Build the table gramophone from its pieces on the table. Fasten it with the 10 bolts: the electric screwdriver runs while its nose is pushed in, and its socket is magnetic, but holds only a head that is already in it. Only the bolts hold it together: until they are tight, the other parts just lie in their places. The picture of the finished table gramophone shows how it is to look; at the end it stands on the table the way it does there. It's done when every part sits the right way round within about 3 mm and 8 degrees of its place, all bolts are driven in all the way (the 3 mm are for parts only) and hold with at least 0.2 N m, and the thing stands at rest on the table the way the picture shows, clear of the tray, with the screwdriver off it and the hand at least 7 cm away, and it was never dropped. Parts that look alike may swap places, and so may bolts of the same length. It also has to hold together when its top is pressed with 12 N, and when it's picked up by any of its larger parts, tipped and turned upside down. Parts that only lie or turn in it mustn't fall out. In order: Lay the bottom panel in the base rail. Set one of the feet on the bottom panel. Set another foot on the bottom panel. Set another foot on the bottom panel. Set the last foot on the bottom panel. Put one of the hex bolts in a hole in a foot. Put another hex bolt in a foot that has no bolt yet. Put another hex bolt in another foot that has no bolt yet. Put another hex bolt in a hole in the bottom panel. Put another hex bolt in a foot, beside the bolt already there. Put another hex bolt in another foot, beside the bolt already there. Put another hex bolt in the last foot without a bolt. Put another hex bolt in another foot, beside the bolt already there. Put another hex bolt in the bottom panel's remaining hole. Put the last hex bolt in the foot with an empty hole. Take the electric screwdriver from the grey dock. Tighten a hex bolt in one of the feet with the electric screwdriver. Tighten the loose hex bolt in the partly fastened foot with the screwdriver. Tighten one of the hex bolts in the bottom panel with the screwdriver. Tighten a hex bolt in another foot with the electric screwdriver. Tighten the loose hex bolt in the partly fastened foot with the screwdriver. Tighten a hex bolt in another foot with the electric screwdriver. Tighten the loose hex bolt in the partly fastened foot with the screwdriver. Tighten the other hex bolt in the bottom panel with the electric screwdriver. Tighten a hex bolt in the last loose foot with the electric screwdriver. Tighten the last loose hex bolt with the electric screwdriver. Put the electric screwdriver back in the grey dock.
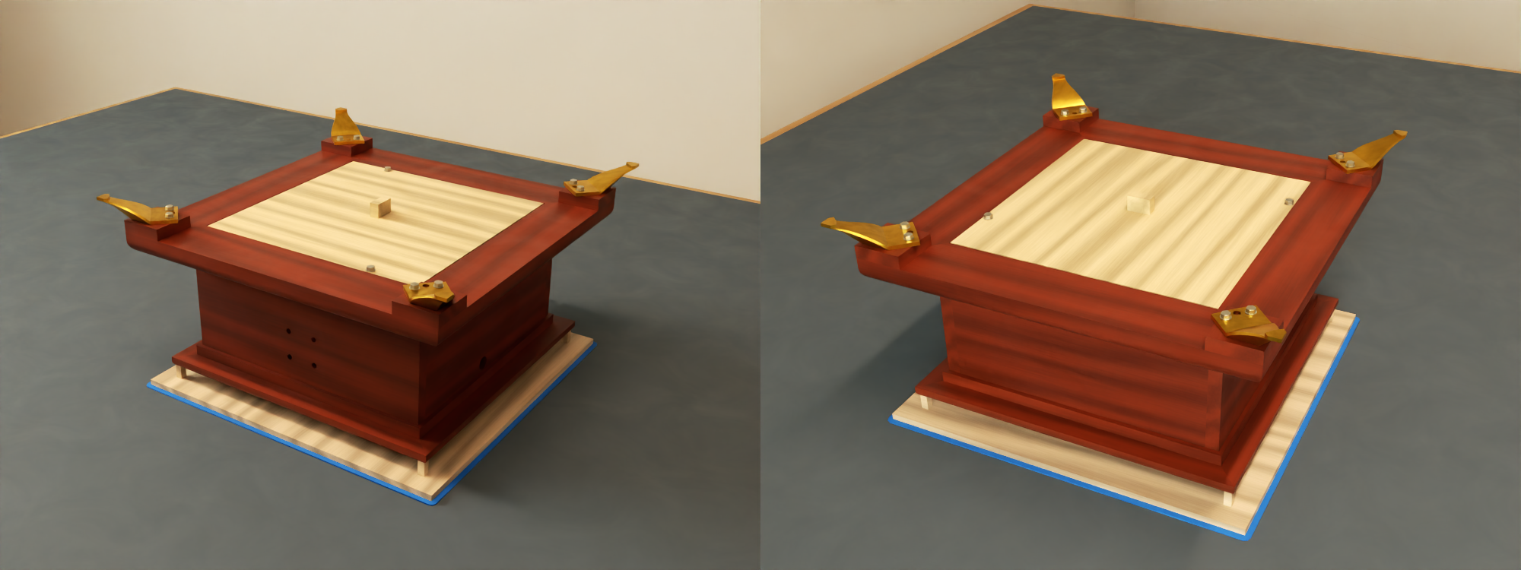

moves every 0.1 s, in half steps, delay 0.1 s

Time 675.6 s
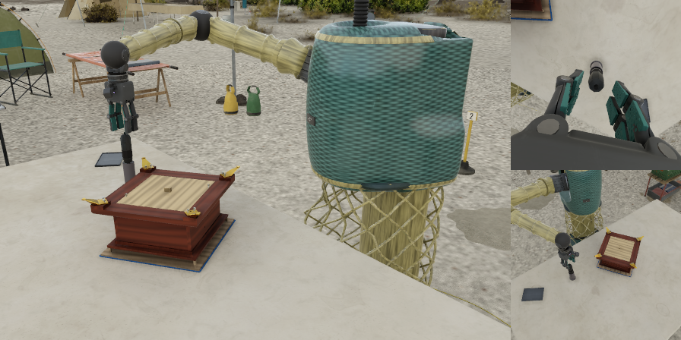C523 R389617623500600500414501550052e446546729

R500536500
R500548500
R500558498e492526498
R500564500
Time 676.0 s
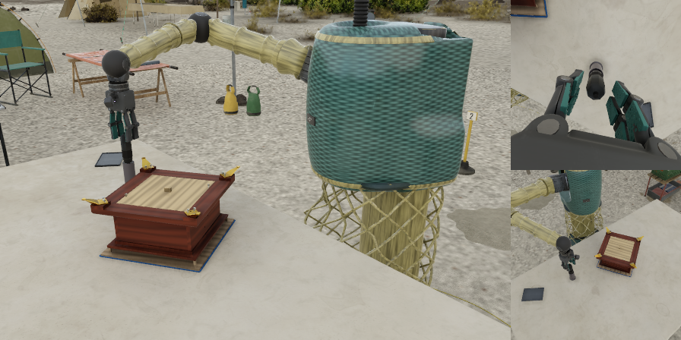C523 R389625624501600500414501550052e445548728

R500564500
R500560500e492526498
R500546498
R502534500500500502492
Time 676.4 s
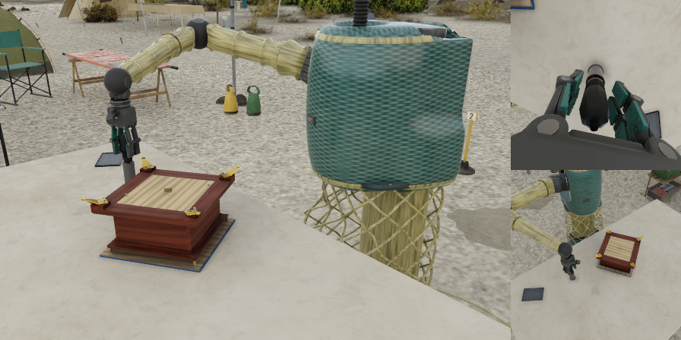C523 R389639624501600500414501550052e443554728

R500520500
R502512500
hold
hold
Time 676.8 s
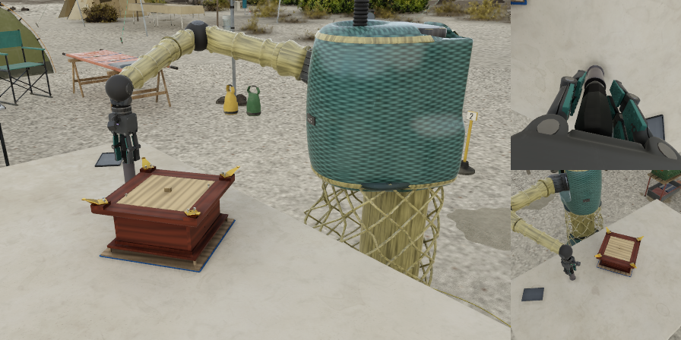C523 R389643624500600500414500550044e442556727

R500500498500500500491
hold
hold
R502500500500500500465
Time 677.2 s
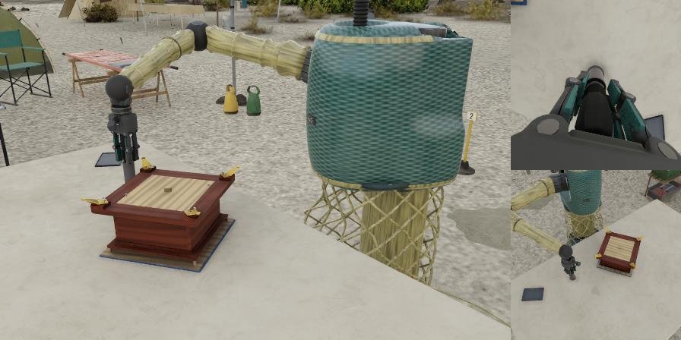C523 R389643624500600500414500550035e442556727

hold
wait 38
R500498500
R500486500
R500468500e502492502
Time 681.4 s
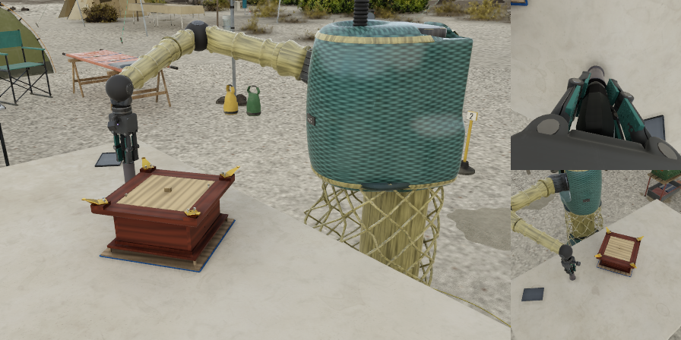C523 R389643623500600499414500550030e443556727

R500446500
R500430500
R500420500e510472503
R502418498
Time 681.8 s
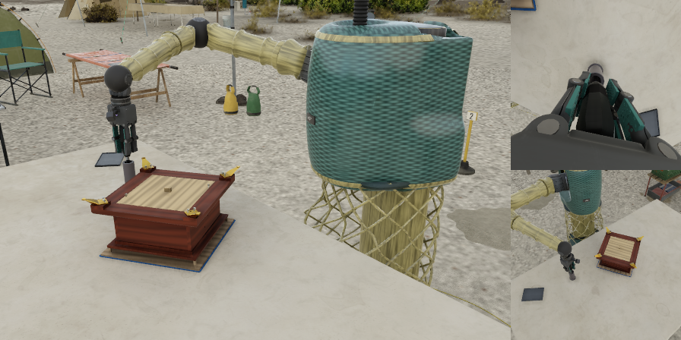C523 R389633624500600499414500550030e444552729

R500420498
R500420496e506470498
R507426490
R513430481
